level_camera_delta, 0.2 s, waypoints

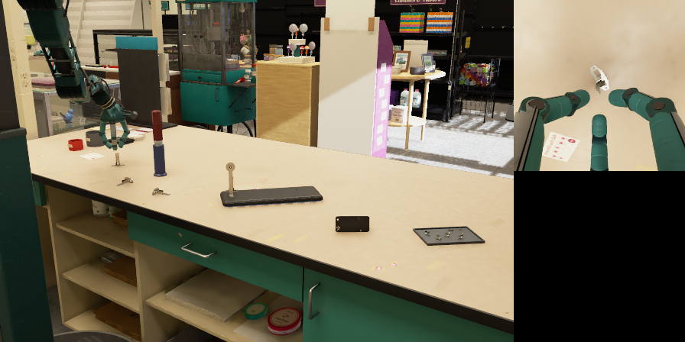R -543 463 1915, 0 100 0, -73 0 -69, 27, tips 0 -22 153, 19 11 153, -19 11 152. Base. Camera 543, 0 28 96, 100 1 0

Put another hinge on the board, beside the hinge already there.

R501505500500500500501t500501500i500501499m500500500
